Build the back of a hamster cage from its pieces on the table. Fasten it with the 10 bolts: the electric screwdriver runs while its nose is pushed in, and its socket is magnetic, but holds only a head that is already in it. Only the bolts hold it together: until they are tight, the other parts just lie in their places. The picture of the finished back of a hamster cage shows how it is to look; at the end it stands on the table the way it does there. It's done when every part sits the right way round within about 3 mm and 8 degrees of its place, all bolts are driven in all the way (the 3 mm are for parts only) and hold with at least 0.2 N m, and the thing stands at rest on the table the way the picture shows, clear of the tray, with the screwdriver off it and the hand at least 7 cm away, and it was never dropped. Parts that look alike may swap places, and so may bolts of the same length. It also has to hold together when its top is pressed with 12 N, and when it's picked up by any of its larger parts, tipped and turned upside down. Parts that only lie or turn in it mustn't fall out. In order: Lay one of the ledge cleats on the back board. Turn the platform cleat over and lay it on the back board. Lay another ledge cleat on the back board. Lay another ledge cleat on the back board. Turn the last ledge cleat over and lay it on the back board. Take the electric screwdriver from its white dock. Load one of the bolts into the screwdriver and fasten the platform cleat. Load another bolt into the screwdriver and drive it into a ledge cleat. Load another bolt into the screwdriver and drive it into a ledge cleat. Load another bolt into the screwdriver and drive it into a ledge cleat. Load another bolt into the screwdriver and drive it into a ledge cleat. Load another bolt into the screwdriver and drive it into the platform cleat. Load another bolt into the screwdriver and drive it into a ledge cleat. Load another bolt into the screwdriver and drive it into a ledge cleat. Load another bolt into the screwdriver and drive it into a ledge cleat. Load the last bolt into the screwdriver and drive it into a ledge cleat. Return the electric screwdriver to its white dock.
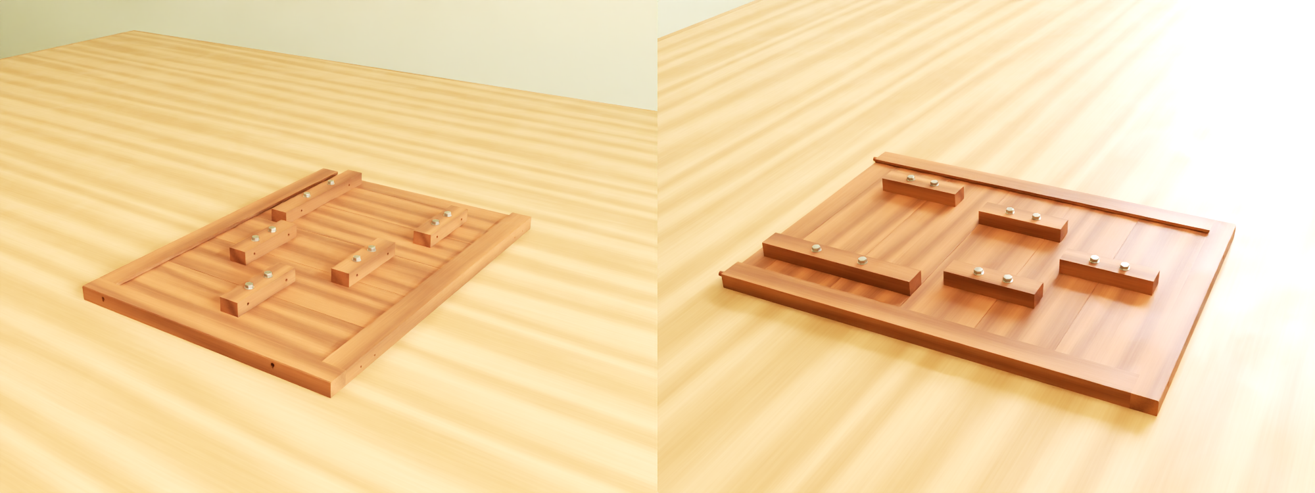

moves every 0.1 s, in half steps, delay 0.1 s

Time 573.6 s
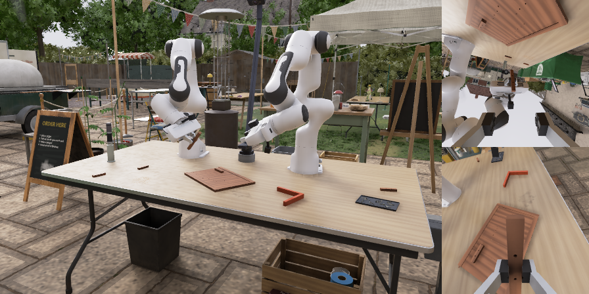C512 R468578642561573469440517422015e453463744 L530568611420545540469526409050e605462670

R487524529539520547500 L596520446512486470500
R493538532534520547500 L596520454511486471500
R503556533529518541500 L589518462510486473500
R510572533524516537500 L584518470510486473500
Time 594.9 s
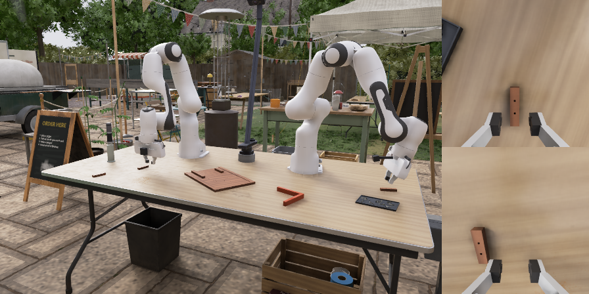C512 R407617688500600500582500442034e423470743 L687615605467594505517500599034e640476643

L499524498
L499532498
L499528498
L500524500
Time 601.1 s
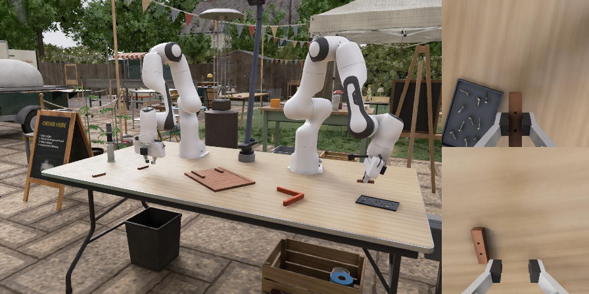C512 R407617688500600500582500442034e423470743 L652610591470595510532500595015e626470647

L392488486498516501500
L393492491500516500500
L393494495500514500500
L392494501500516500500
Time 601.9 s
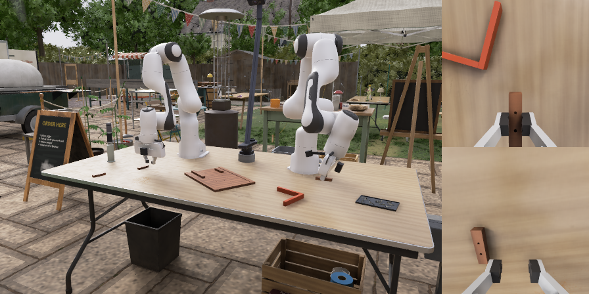C512 R407617688500600500582500442034e423470743 L602607589474595516553500585015e611466653

L391500515501516502500
L391500519501516502500
L390502522498516501500
L392504526498516501500
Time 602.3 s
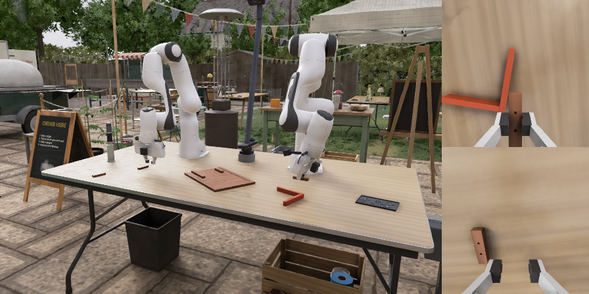C512 R407617688500600500582500442034e423470743 L582607592476595519561500579015e606467653

L393502530501514502500
L396500533501514502500
L399502533501516502500
L403504540501516502500
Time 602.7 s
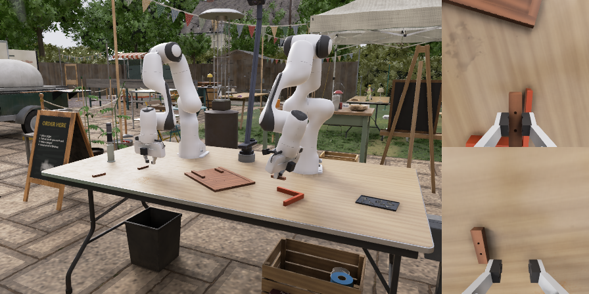C512 R407617688500600500582500442034e423470743 L559607598478595521569500572015e600468653

L404508549501514502500
L405508555501514502500
L409512562501514502500
L413510565499514503500e471512494
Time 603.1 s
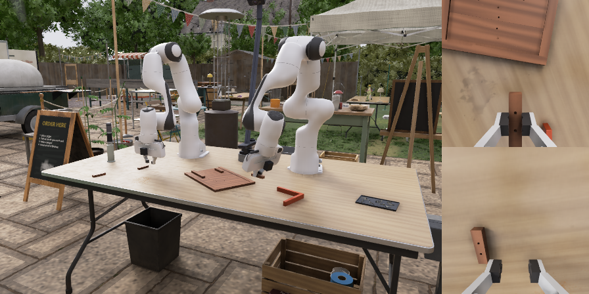C512 R407617688500600500582500442034e423470743 L536609609480595525578499563015e591470652

L416510570501514502500
L416510567501512502500
L419512563501512502500
L435520552501510502500
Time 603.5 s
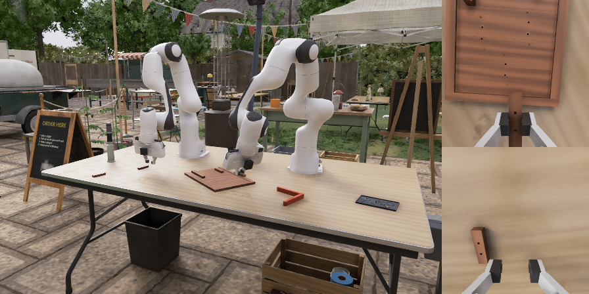C512 R407617688500600500582500442034e423470743 L520611621482595527583500556015e586473651

L454528536501508502500
L475534521
L491534508
L500524500
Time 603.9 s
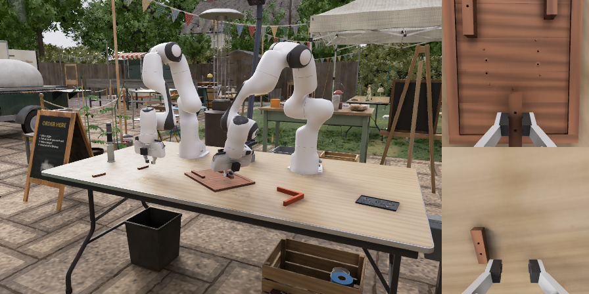C512 R407617688500600500582500442034e423470743 L510616630483594529586500551015e579477648

hold
hold
L502500499
hold
hold
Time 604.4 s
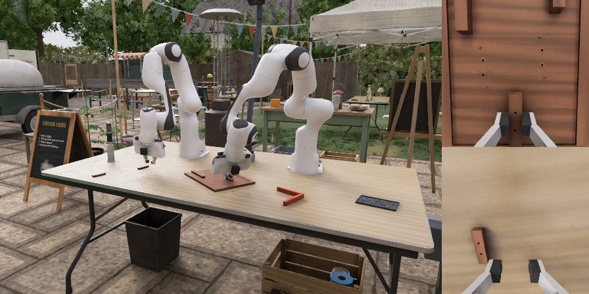C512 R407617688500600500582500442034e423470743 L510620630483594528586500551015e578479646

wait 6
L500504500
L500508500
L500508500
L500508500
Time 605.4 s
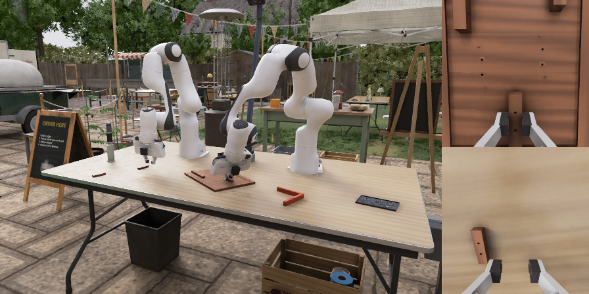C512 R407617688500600500582500442034e423470743 L510620630483594529586500551015e577480645

L500506500
L500506500
hold
L500504500
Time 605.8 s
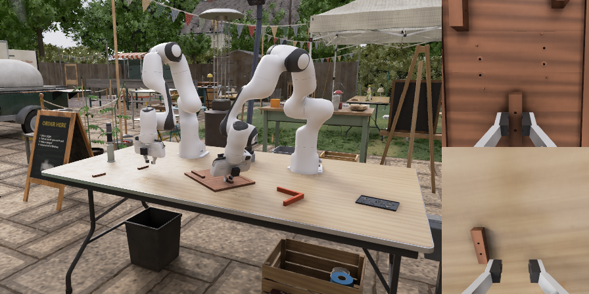C512 R407617688500600500582500442034e423470743 L510622630483594529586500551015e576481644

L500504500
L500506500
hold
hold
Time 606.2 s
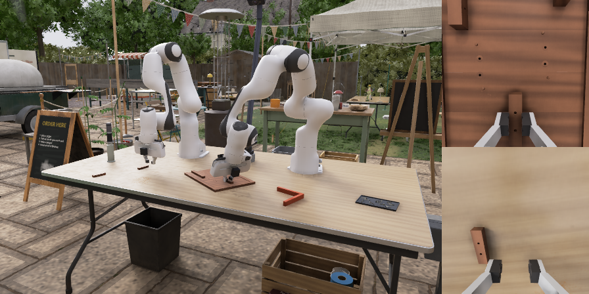C512 R407617688500600500582500442034e423470743 L510622630483594528586500551015e576481645

hold
hold
hold
hold
L500504500
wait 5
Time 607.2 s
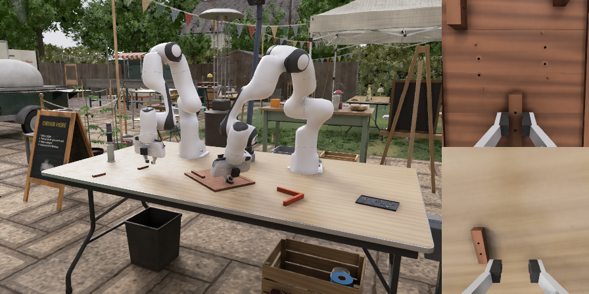C512 R407617688500600500582500442034e423470743 L510622630483594529586500551015e576481644

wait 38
R497500502 L500502500500500500514
R482502513 L500502500500500500511
R464506526
R453510534
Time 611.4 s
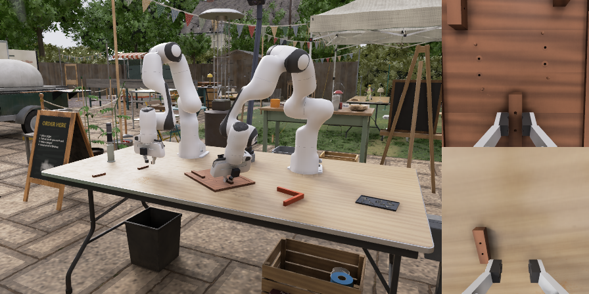C512 R404617690500600500582500442034e421471744 L510623630483594529586500551027e576481644

R453514534 L500496500
R466520525 L502474499498502501500
R480524514 L506446499497508502504
R491524505 L523424491490522503500
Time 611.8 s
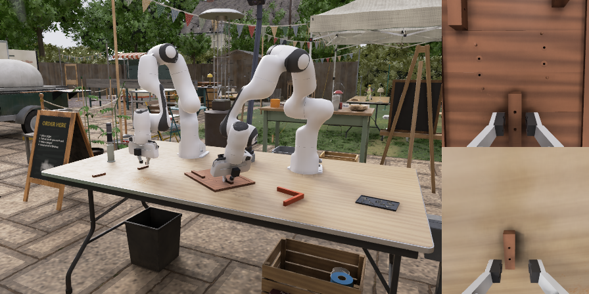C512 R396621696500600500582500442034e415473744 L510619630483594528586501550026e579478647

R497520502 L542416485483536503500
R500516500 L555414475479548503500
R499510498500500500466 L562416471479556503500
L565418469479558500500
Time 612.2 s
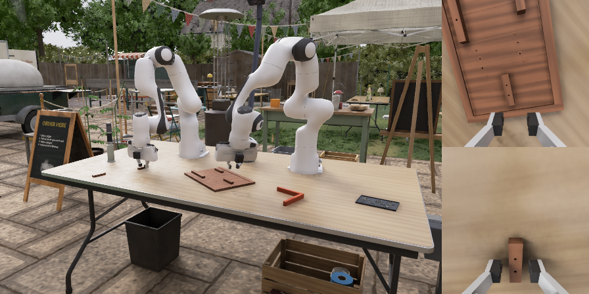C512 R395625696500600500582500442034e412476742 L519602626487597520597508524030e592466663

L565420472480560498500
L565420472479560496500
L565420472481558495500
L560426472484552493500
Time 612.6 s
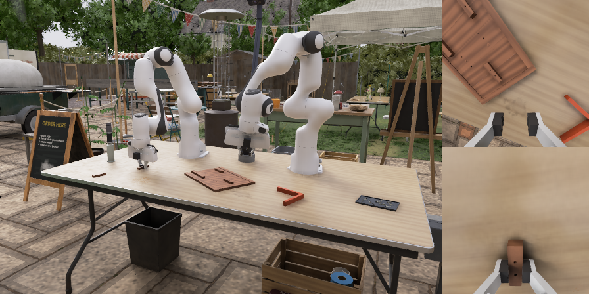C512 R395625696500600500582500442015e412476742 L533585620494599509597508479030e604461681

L552436474487544494500
L539452480490534494500
L527468487493522495500
L513486495498510497500
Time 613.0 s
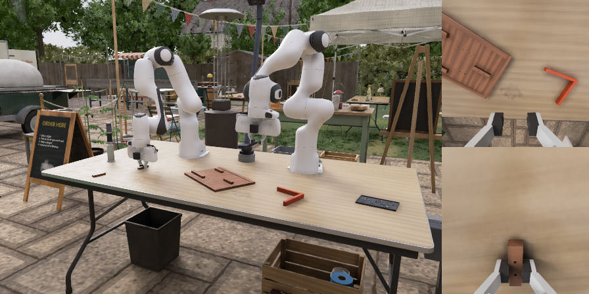C512 R395625696500600500582500442015e412476742 L542574616498600502588503452030e611461690

L503494498
hold
hold
hold
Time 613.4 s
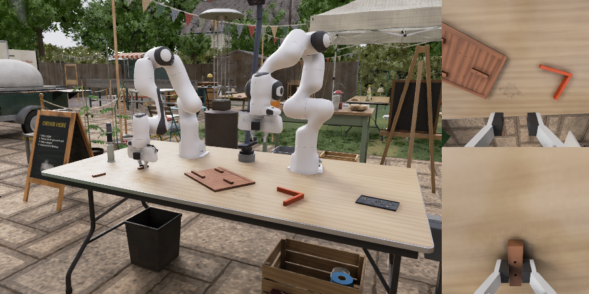C512 R395625696500600500582500442015e412476742 L543572615500600501586501449030e612461692

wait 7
R503492498500502500500 L507500496
R509470495500504500500 L525500488500494500500
R521452488500512500500 L537498481499488498500
R546456471500528500500 L537498481499488498500
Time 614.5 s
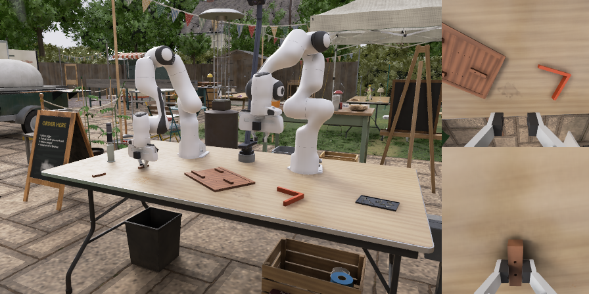C512 R396622696500600500581500441015e415474743 L546572614500600501587501450030e612461692

R573470458500542500500 L526498485498490501500
R586478450501548502500 L514500492
R585482448500548500500
R586484450500548500500
